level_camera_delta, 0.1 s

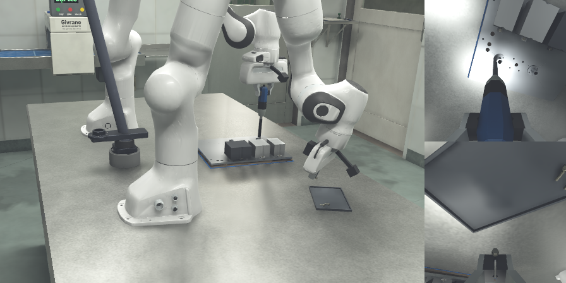R 311 531 1302, -29 95 12, -51 -4 -86, 2. L 196 387 1705, -1 100 -6, -80 -5 -59, 30. Camera 591, 1 32 95, 100 -3 0

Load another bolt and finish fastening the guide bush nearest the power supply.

R491495515492535515498 L499502500500500499470
